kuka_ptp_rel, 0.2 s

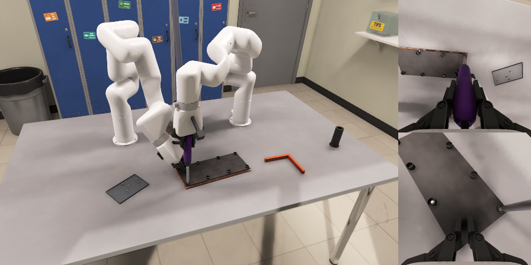R joints 49 7 -18 149 117 22 39, 410 -111 44, 31 54 -78, 86 -50 0, 10. L joints 43 31 5 76 -3 74 58, 490 -119 227, 1 0 -100, 18 -98 1, 30. Camera 1318 -363 816, -80 28 -54, 32 95 2

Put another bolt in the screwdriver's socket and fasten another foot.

L: PTP_REL {A1 0.04, A2 0.00, A3 0.03, A4 -2.37, A5 0.01, A6 2.36, A7 -0.05}
L: GRIP(0.0)
